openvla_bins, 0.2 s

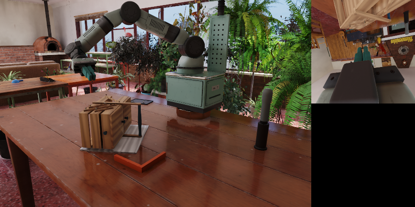R -269 -113 934, 53 59 -60, 82 -17 55, 6. Camera 1165, -1 -96 -27

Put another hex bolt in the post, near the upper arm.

128 137 130 105 132 116 0
